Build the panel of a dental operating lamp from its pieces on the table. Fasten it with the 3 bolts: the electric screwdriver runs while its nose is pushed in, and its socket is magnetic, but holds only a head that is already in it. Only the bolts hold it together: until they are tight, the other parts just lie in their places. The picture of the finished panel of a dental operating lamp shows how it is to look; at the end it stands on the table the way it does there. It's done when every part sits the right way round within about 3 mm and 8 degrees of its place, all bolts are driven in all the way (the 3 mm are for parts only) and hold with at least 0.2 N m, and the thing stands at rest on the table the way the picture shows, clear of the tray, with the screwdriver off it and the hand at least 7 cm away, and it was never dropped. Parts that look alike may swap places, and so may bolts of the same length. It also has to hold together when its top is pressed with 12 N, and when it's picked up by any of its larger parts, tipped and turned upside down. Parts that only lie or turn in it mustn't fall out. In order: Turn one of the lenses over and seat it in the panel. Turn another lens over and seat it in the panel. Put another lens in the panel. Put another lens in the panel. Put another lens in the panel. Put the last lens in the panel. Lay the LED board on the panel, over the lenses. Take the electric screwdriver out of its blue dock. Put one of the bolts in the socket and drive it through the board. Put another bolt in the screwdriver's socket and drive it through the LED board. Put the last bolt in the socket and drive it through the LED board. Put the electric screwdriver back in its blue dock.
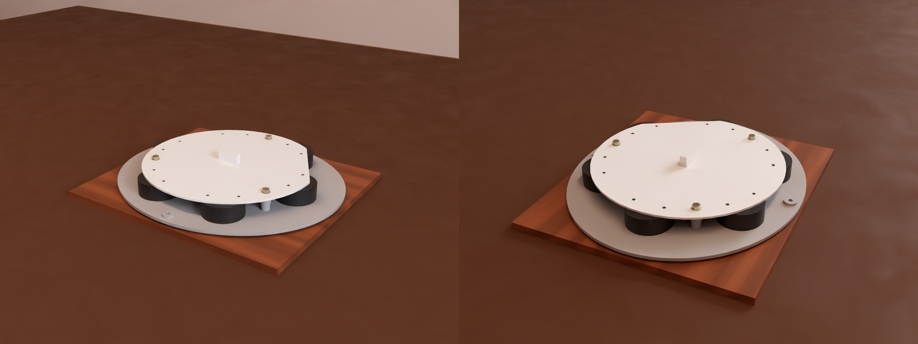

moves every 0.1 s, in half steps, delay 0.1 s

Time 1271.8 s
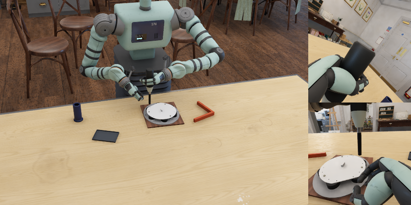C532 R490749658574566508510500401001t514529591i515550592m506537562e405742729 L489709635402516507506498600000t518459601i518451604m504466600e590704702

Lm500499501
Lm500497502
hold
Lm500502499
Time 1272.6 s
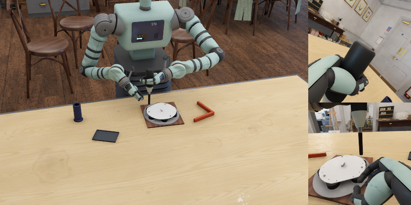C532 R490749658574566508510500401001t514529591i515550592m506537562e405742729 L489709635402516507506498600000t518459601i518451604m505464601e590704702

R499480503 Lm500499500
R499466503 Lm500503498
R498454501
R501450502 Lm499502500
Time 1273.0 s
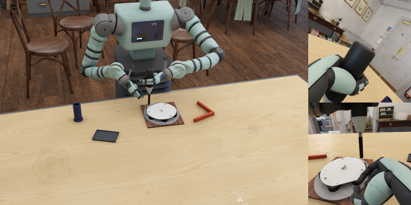C532 R490745658574566507510500400001t514529591i515550592m506537562e405742727 L489709635402516507506498600000t518459601i518451604m505463601e590704702

R501450502 Lm500499501
R501460502 Lm500500501
R501474502 Lm500503498
R499486503 Lm499503498
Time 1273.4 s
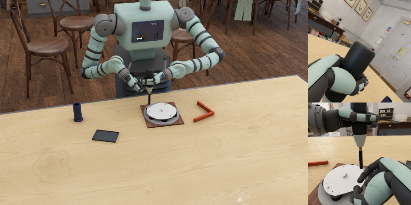C532 R490736658574566507510500400001t514529591i515550592m506537562e407742722 L489709635402516507506498600000t518459601i518451604m505463602e590704702

Lm499502499
hold
Lm500503498
hold
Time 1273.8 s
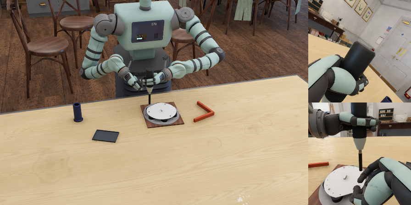C532 R490734658574566507510500400001t514529591i515550592m506537562e407742721 L489709635402516507506498600000t518459601i518451604m504464601e590704702

hold
R501496502 Lm500501499
Lm500501500
hold
B500499500
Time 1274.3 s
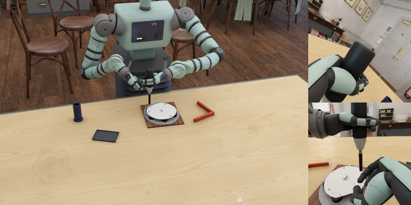C532 R490734658574566507510500401001t514529591i515550592m506537562e407742721 L489709635402516507506498600000t518459601i518451604m504465600e590704702

B500492500
B500481500
B499469500
B499458500
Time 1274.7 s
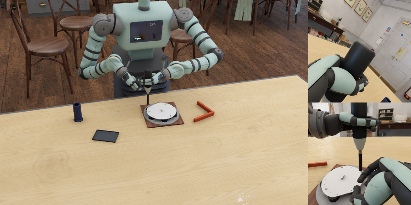C532 R486734656574567507510500401001t514529591i515550592m506537562e403742720 L485709634401515507506498600000t518459601i518451604m504464601e586704701

B499450499
B498444499
B498439500
B499437500
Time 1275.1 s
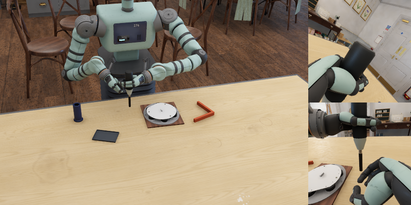C532 R462734650574566507510500400001t514529591i515550592m506537562e382742715 L461709628402516507506498600000t518459601i518451604m504464601e565704695

B499438499
B499441499
B499446500
B499454500
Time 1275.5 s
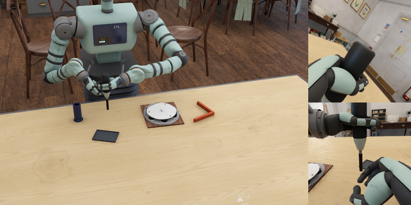C532 R435734643575566507510500400001t514529591i515550592m506537562e356742708 L434709621402516507507498600000t518459601i518451604m504464601e539704688

B499463500
B499474500
B499487500
hold
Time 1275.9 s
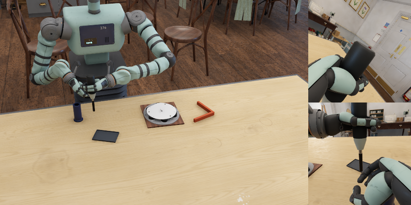C532 R421734640575566507510500400001t514529591i515550592m506537562e340743703 L420709618402516507507498600000t518459601i518451604m504464601e523704684

hold
hold
R496498500
hold
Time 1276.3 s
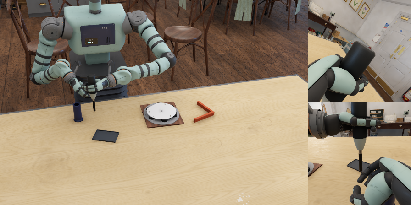C532 R422734640574567507510500400001t514529591i515550592m506537562e339743703 L421709618401516507507498600000t518459601i518451604m504464601e522704684

hold
hold
hold
hold
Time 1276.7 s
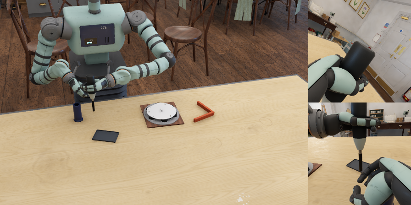C532 R421734640574566507510500400001t514529591i515550592m506537562e338742703 L420709618402516507507498600000t518459601i518451604m504464601e522704684

hold
hold
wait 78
R498498501 L502496503
R491498501 L509496506
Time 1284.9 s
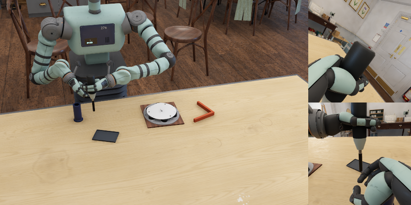C532 R421734640574566507510500400001t514529591i515550592m506537562e338742703 L420709618402516507507498600000t518459601i518451604m504464601e522704684

R483496499 L517496508
R471496495 L528496511t501489495
R461498491 L537494515
R455498488 L544494518
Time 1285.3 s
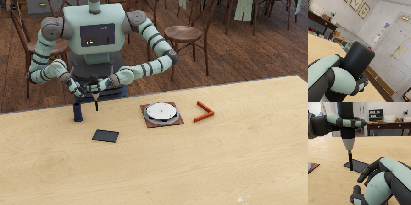C532 R416734638574566507510500400001t514529591i515550592m506537562e335741704 L425710619402516507506498600000t518459601i518451604m504464601e525702685

R452498487 L548494517
R450498488 L549494519
R453496489 L551496518
R452496490 L551498518
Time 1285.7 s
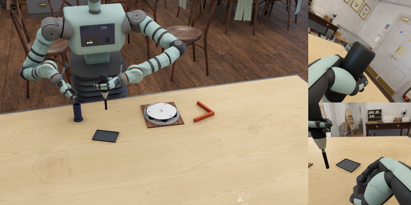C532 R404734635574566507510500400001t514529591i515550592m506537562e322734705 L438709623401516506506498600000t518459601i518451604m504464601e536684688

R449498489 L551496518
R448498488 L550496516
R449498487e471476511 L549496514
R449496487 L547494516
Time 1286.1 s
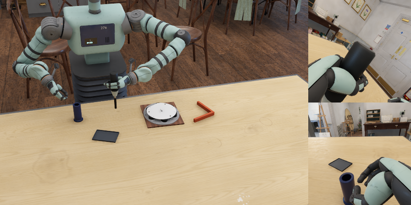C532 R394734632574566507510500400001t514529591i515550592m506537562e316729707 L448710625401516506506498600000t518459601i518451604m504464601e540675691

R452496487 L547494518t502489495
R455498488 L545496517
R460500492 L539496514m500501500
R472498496 L528496511
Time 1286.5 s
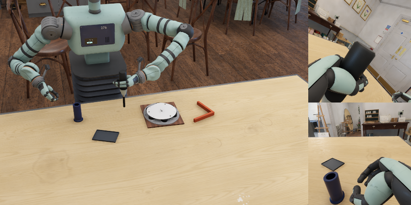C532 R384734629574566508510500401001t514529591i515550592m506537562e310723709 L458709628401516506506498600000t518459601i518451604m504464601e544669696

R483498499 L516494507
R493496500
L502496503m500502499
hold
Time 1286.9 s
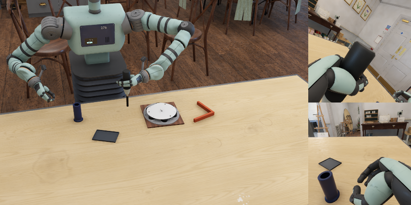C532 R380735628574566507510500400001t514529591i515550592m506537562e308721710 L461709629402516507507498600000t518459601i518451604m504464601e546666698

hold
Lm500501499
hold
hold
Lm500501500
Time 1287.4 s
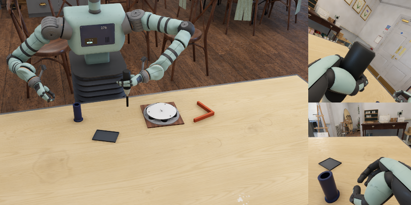C532 R381735628574566507510500400001t514529591i515550592m506537562e308721710 L461709630402516507507498600000t518459601i518451604m505464601e546666698

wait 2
R504498500498498501500
R515498493496490505500
R531496486492478510500
R545496477487466517500
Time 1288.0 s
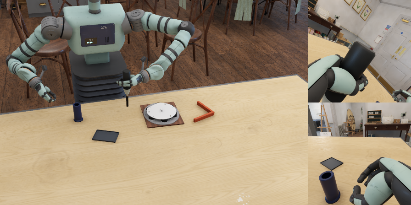C532 R383735627572569510516498401001t514529591i515550592m506537562e308721708 L461709630402516507507498600000t518459601i518451604m505463602e546666698

R553496467482458525500
R553492460477452531500
R544484454474450537500e513450377
R530478449471452541500e511428378
